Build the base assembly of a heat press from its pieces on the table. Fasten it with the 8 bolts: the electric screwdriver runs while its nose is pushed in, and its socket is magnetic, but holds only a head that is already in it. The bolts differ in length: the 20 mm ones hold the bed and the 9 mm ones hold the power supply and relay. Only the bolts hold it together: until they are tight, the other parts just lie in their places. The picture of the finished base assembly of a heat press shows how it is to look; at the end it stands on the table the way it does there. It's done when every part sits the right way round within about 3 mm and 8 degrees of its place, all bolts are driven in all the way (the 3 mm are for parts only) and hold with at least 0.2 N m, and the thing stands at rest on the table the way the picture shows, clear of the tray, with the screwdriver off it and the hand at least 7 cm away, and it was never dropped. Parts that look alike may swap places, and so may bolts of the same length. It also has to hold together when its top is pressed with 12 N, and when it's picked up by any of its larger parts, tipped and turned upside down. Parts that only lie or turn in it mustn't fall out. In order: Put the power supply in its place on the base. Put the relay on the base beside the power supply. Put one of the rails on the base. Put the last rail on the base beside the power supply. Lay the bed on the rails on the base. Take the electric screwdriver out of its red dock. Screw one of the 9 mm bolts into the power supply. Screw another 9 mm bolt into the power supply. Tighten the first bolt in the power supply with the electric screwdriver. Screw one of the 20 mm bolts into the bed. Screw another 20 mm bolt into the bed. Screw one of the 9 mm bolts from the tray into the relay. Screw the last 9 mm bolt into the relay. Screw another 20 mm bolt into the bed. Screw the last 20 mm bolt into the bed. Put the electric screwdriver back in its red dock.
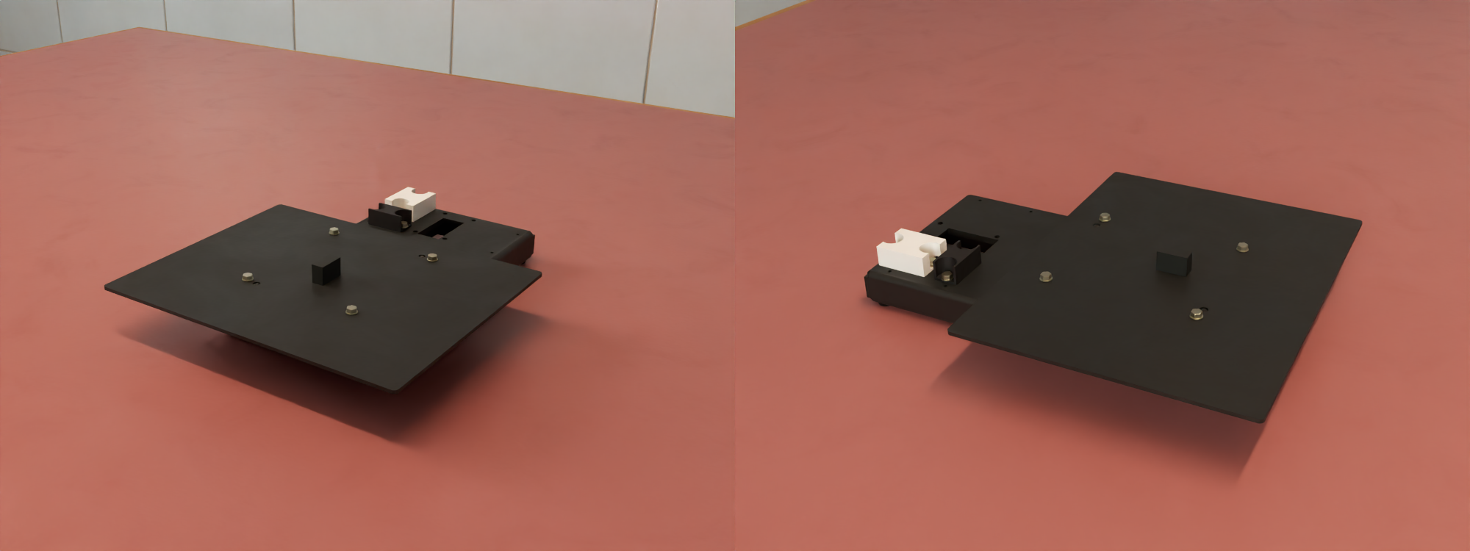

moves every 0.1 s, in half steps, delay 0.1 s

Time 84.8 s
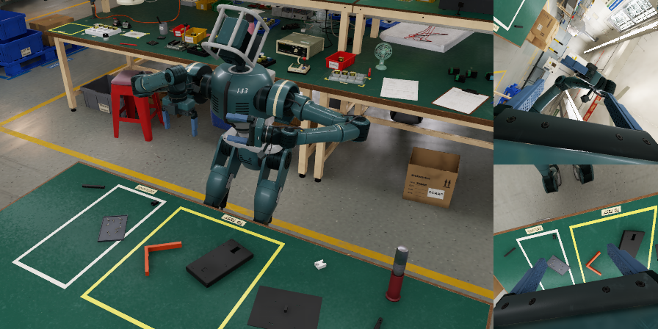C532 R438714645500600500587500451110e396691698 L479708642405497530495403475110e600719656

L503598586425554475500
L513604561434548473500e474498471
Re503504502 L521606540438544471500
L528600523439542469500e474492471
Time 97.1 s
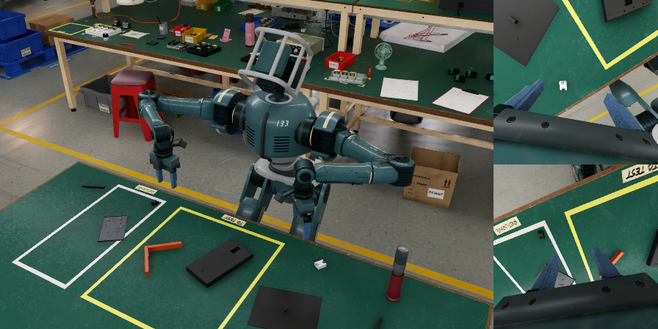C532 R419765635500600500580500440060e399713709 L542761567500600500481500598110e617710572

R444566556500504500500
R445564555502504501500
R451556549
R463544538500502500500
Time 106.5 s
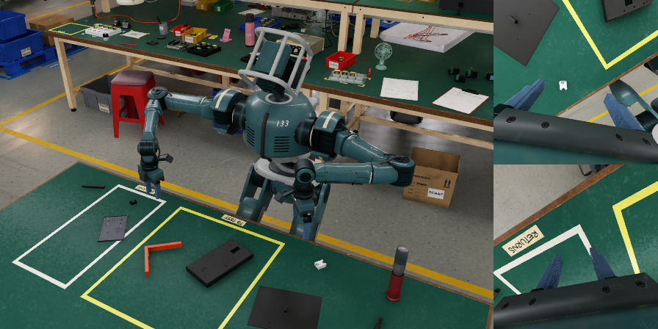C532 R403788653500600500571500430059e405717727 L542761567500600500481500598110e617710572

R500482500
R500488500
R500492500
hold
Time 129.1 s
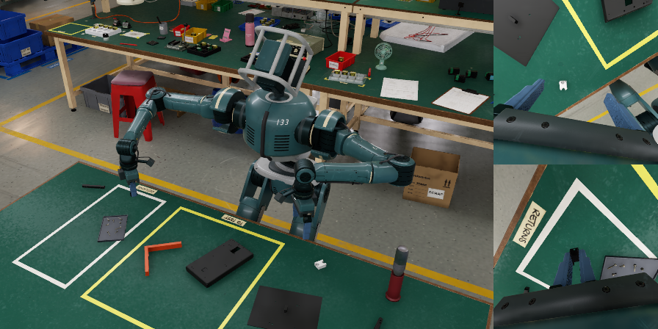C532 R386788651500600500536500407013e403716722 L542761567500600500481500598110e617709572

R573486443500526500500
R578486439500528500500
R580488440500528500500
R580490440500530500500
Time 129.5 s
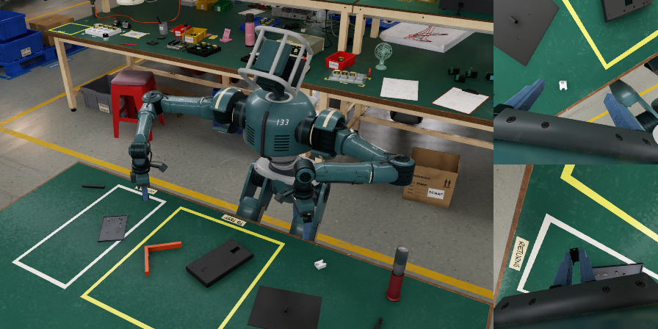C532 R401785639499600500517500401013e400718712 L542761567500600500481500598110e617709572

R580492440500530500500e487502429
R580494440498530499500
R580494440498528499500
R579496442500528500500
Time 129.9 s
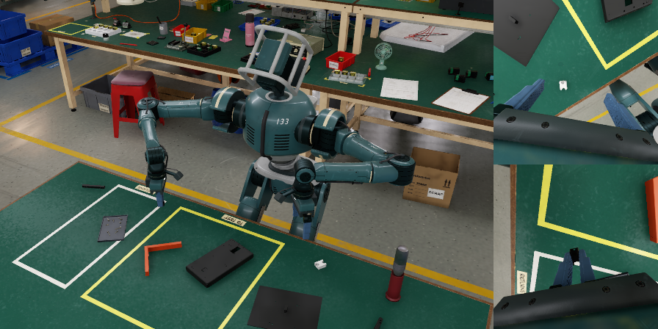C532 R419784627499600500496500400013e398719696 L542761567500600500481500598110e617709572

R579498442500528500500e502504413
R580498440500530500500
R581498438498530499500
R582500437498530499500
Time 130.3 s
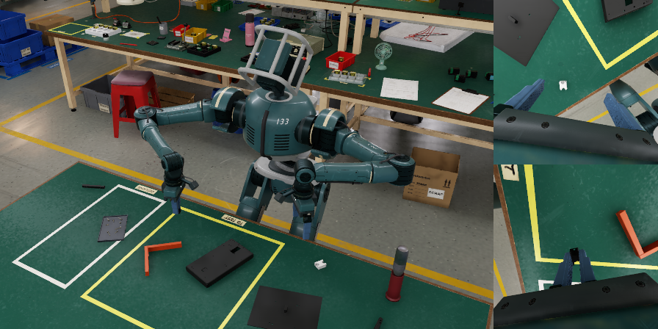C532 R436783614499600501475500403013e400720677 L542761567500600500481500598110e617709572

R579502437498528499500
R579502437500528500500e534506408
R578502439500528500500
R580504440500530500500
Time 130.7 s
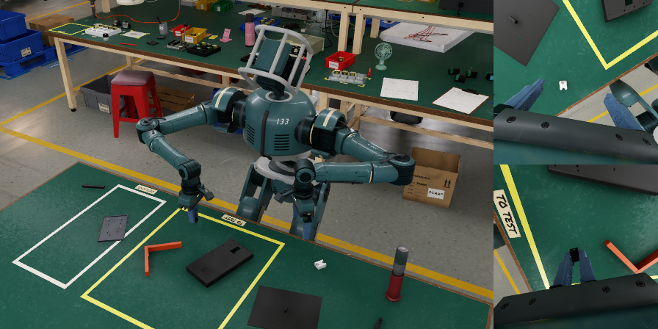C532 R453783601500600501455500411013e407722657 L542761567500600500481500598110e617709572

R580508440498530499500
R580510440498528499500
R578512443498526499500
R565516452498522499500
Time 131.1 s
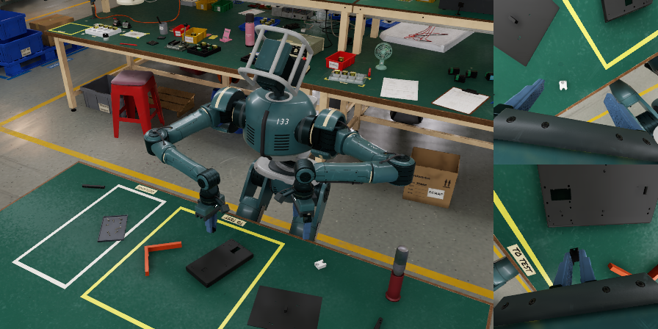C532 R470785589500600501437501422013e419725641 L542761567500600500481500598110e617709572

R549520462497518501500
R530520476499512502500
R515518488500506500500
R505512496
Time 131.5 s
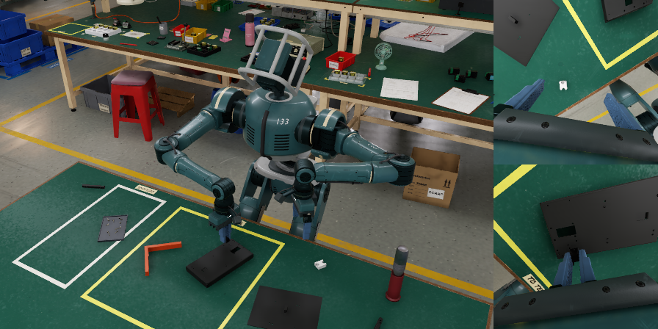C532 R479789582499600500429500430013e426728635 L542761567500600500481500598110e617709572

hold
R500502500
hold
hold
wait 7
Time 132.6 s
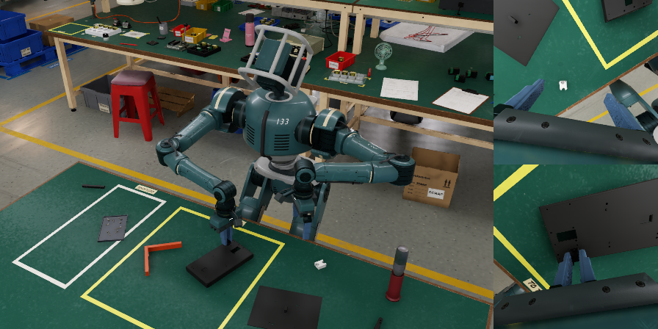C532 R479790582500600500429500430013e426728635 L542761567500600500481500598110e617709572

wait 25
R498504499500502500500
R497508498
R497510498
R498508496500502500500
R498508496
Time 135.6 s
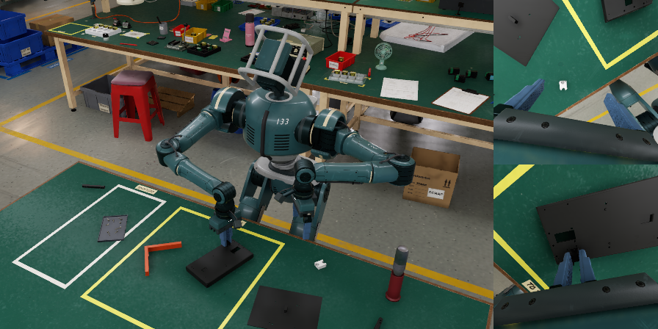C532 R479792581500600500428500431013e427729635 L542761567500600500481500598110e617709572

R498508496
R497508498
R498506499
R500506500
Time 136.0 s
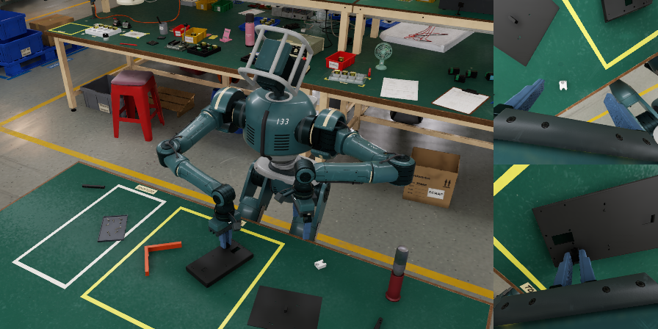C532 R478794581500600500427500431013e427730635 L542761567500600500481500598110e617709572

R500504500
R500504500
hold
R500502500
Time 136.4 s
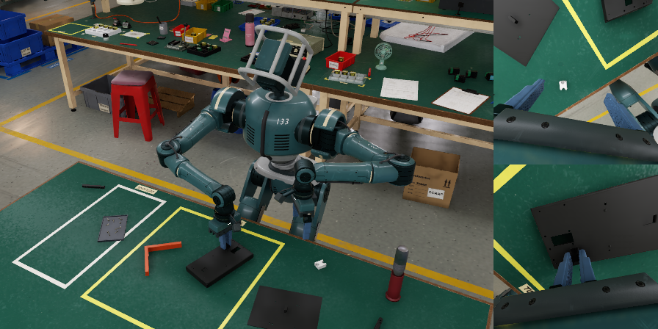C532 R478794581500600500427500431013e427730635 L542761567500600500481500598110e617709572

R500502500
R500504500
hold
R500500500
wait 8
R500500500500500500514
R500500500502500501511
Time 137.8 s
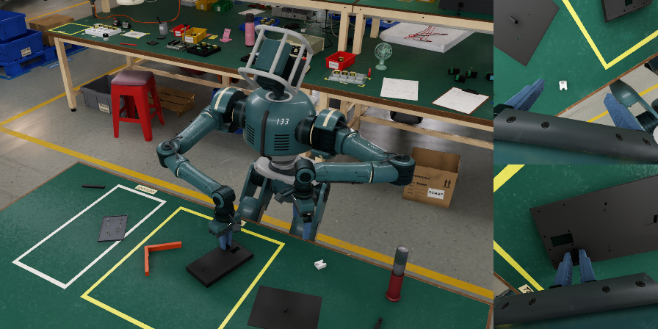C532 R478795581500600500427500431013e427730635 L542761567500600500481500598110e617709572

hold
hold
hold
R500498500
R500496500
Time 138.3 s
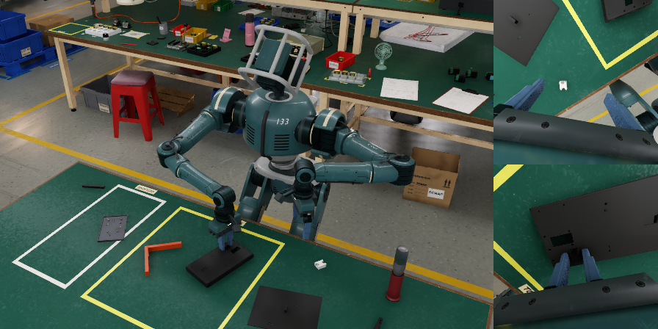C532 R478795581500600501427500431024e427730634 L542761567500600500481500598110e617709572

R500490500
R500482500
R500474500
R500470500
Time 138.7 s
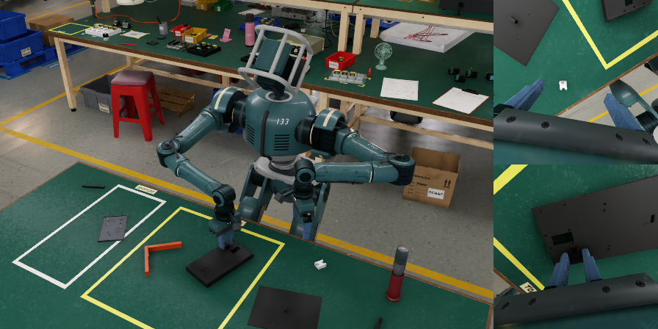C532 R478792581499600501427500431024e427729634 L542761567500600500481500598110e617709572

R500472500
R500478500
R500486500
hold
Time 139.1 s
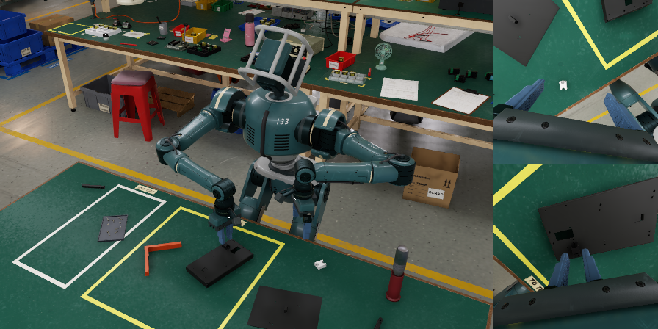C532 R478787581499600501427500431024e426726634 L542761567500600500481500598110e617709572

R500498500
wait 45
R499498502 L503502499
R497492505 L506506499500496500500
R491482513500502500500 L513512499500494500460
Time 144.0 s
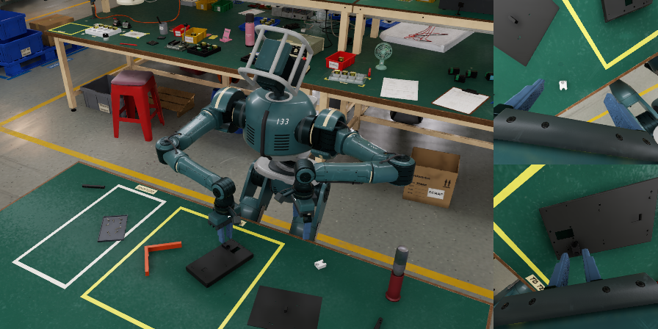C532 R478786581500600501427500431024e426726634 L542761567500600500481500598110e617709573

R482470527 L524522496500490500460
R470460542500504500500 L532532495500484500460
R459454559 L538542494500480500460
R450452573500504500500 L542550491500480500500
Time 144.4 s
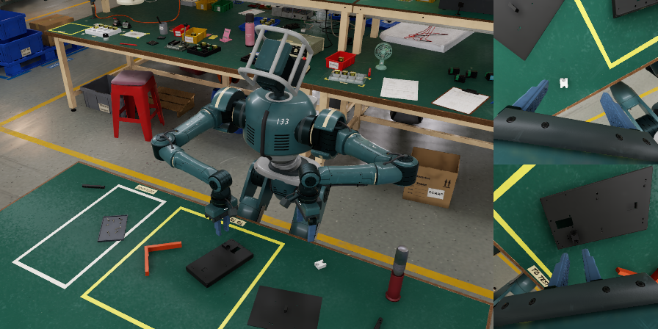C532 R473779588500600501426500433024e418722641 L548767566500600500472500596087e623712576

R446454579500506500500 L544556491500480500500
R443458580500506500500 L545558494500480500500
R443464580501506498500 L539556495500482500500
R445468581 L531546496500486500500
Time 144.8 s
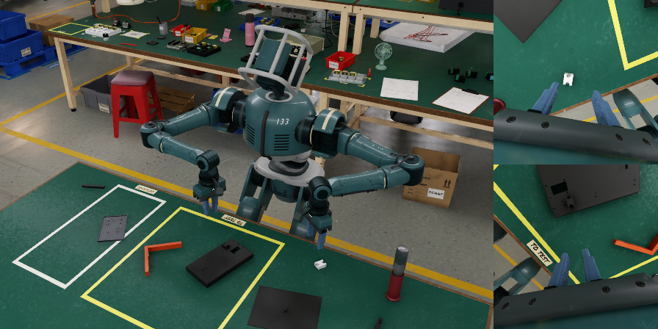C532 R462770604500600500424500435024e406718658 L557779565500600501458499591060e630715583

R442472581502506501500 L521532497498490499500
R441476583502506501500 L513520499498492499500
R441480583500506500500 L506510499
R443484580500504500500
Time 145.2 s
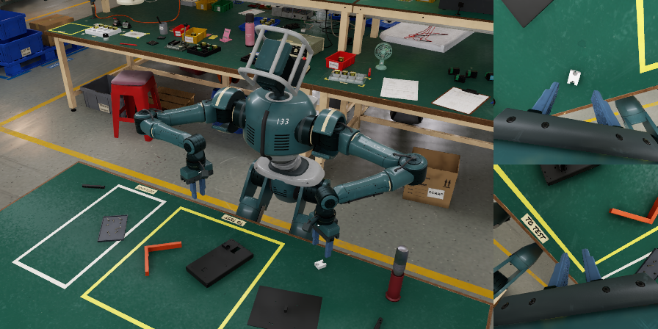C532 R450764621500600500421500439024e399716680 L561785565500600500452500588060e632716584

R447488573503504499500
R456492560503504499500
R471496541
R485498523
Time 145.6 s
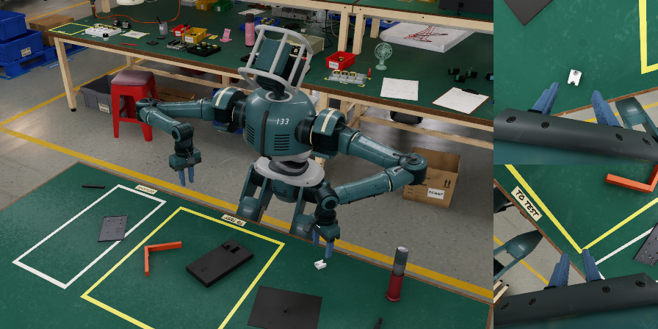C532 R439761635500600500419500441024e398715698 L561785564500600500452500588060e632716584

R493500510
hold
hold
hold
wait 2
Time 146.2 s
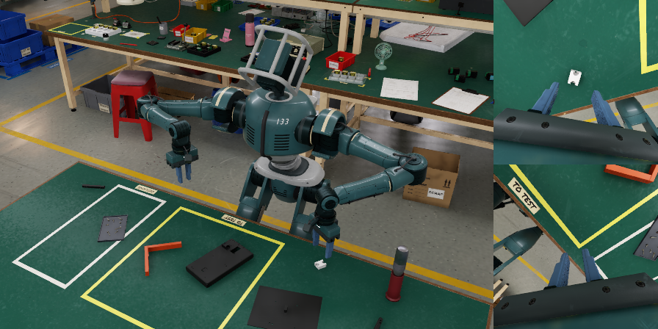C532 R438761637500600500419500441024e398715700 L561785564500600500452500588060e632716584

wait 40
L500506500
L499512497500502500480
L499522497500504500500
L499532494500504500500
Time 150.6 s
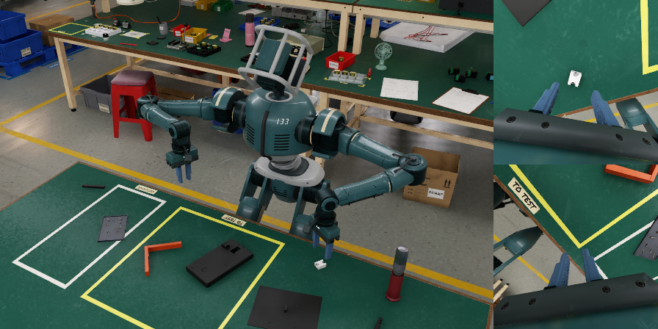C532 R438761637500600500419500441024e398715700 L561787564500600500453500588050e631716584

L498540496500504500500
L499544497500504500500
L499540497
L499534497
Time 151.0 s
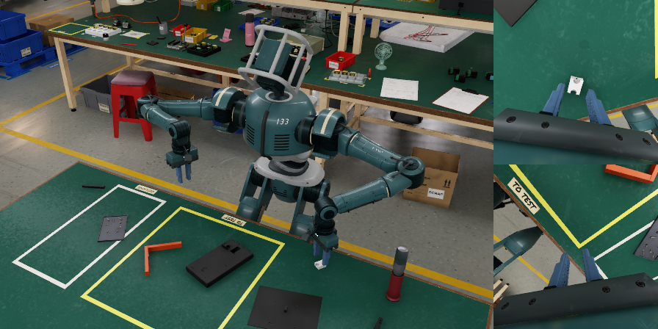C532 R438761637500600500419500441024e398715700 L561796563500600500455500589040e629719582

L501524498
L500518500
L500510500
hold
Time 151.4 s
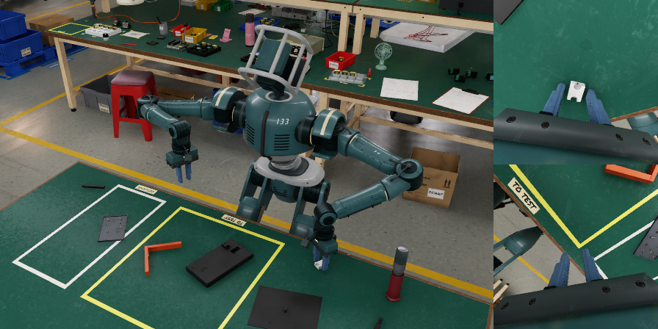C532 R438761637500600500419500441024e398715700 L561800563500600500455500589040e628720581

hold
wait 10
L500500500500502500460
hold
hold
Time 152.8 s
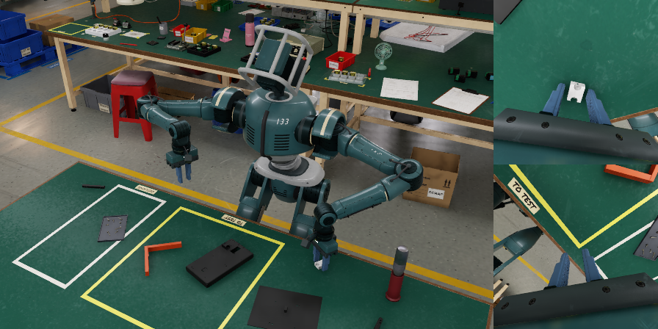C532 R438761637500600500419500441024e398715700 L561800563500600500456500590035e629720581

hold
hold
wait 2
L500496500
L500488500
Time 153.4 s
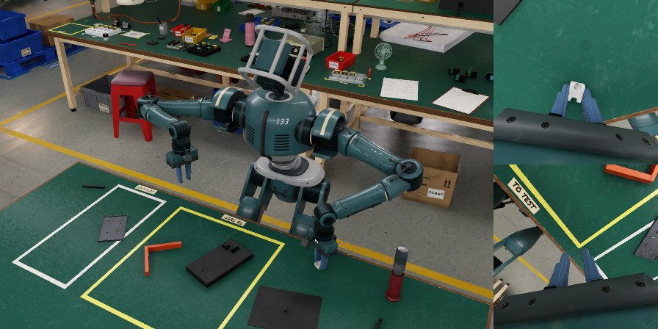C532 R438761637500600500419500441024e398715700 L561800563500600500456500590024e629720582

L500480500
L500474500
L501468498
L501466498
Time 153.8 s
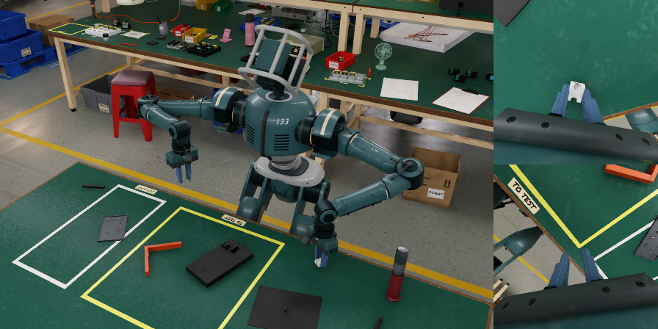C532 R438761637500600500419500441024e398715700 L561796563500600500456500590024e630718583

L500468500
L499476502
L499486502
L500492500
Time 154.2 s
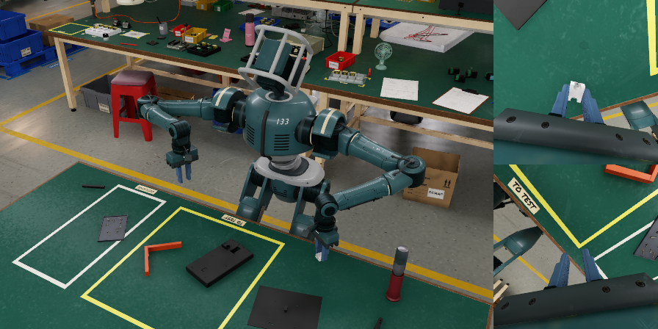C532 R438761637500600500419500441024e398715700 L561790563500600500456500590024e631717583

hold
hold
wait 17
L493498503500498500500e496492495
L482494505
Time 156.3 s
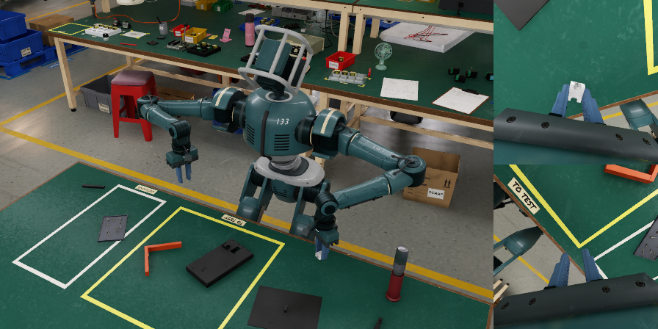C532 R438761637500600500419500441024e398714700 L561789563500600500456500590024e630717583

L465490510500496500500
L446488517500494500500
L427484524500492500500
L412482528502492501500e425498446
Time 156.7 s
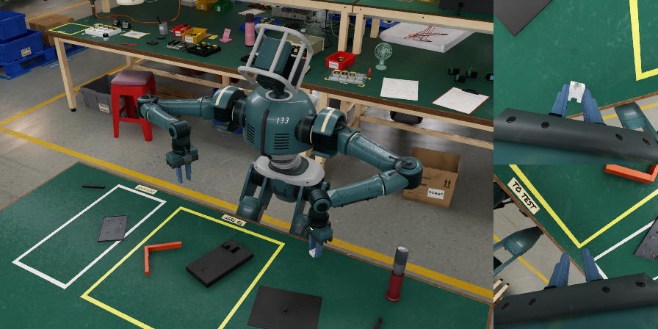C532 R438761637500600500419500441024e398714700 L552787566500600500452500588024e622717576

L404482530502490501500
L402486529500490500500
L403490532500490500500
L404492533499490502500e400500463
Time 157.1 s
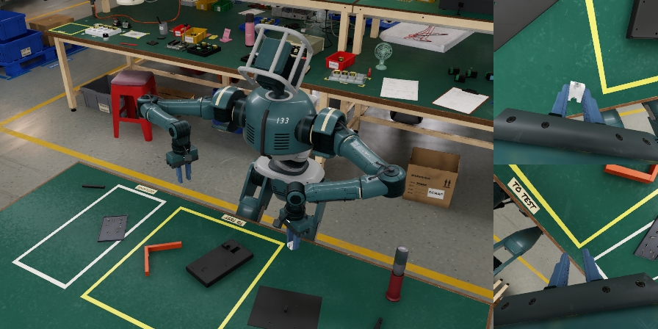C532 R438761637500600500419500441024e398714700 L532784572501600501446500584024e603717565

Re500500500 L405496531501488503500
L404500530502488501500
L403502532502490501500
L403508532500490500500
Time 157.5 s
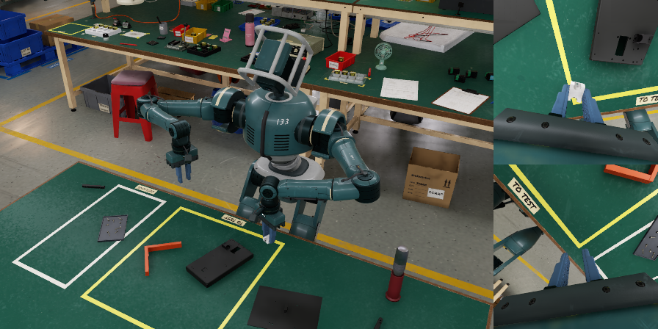C532 R438761637500600500419500441024e398714700 L511783578500600501439499580024e580717560

L405508529499490502500
L409514529499490502500
L421520525500492500500
L436524520500494500500
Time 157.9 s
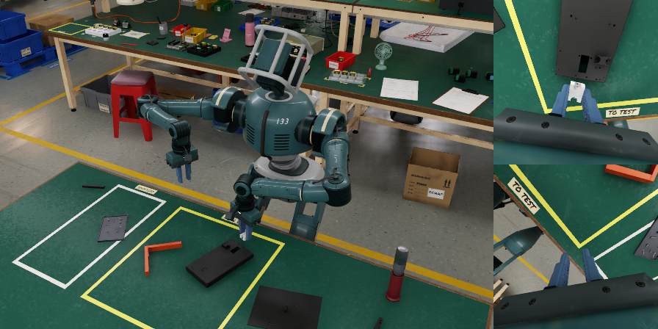C532 R438761637500600500419500441024e398714700 L492785584500600501434499575024e560720562

L458522513
L477520506499498502500
L492514502
hold
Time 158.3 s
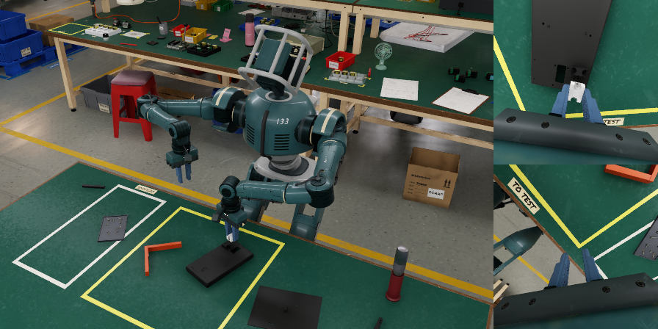C532 R438761637500600500419500441024e398714700 L484790587500600501432500573024e554723563

L500502500
hold
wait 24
L500502500
L500506500
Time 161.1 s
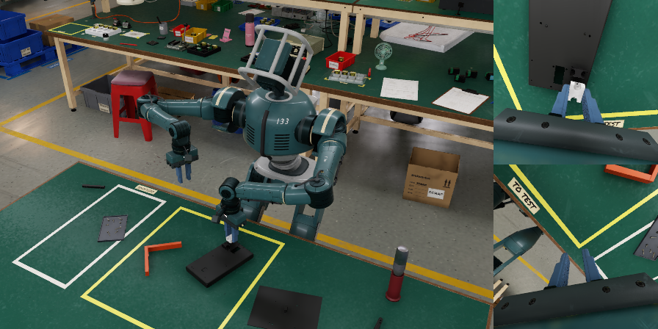C532 R438761637500600500419500441024e398714700 L483790587500600501432499573024e554723563

L500508500
L500508500500498500500
L500508500
L500510500498500499500
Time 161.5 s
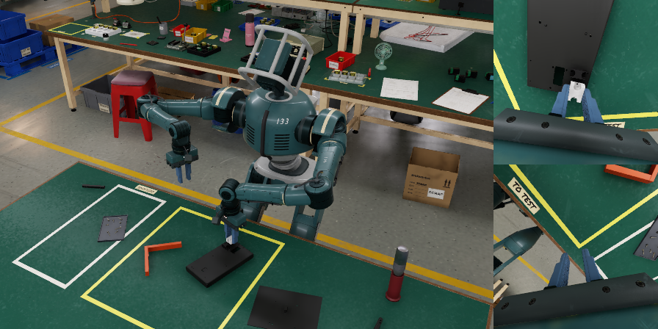C532 R438761637500600500419500441024e398714700 L484792587500600501431499573024e554724564

L500510500
L500508500
L500506500
L500504500
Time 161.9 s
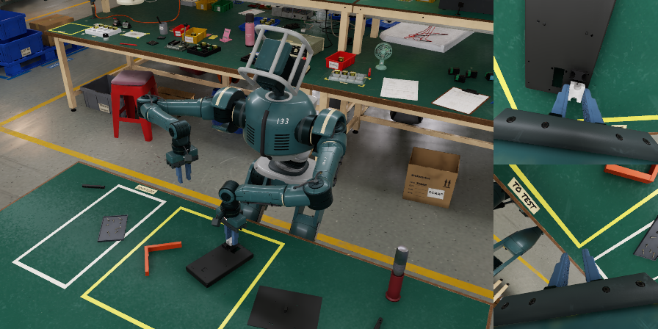C532 R438761637500600500419500441024e398714700 L484794587501600500432500573024e553725564

L500504500
hold
L500504500
hold
L500504500
L500506500
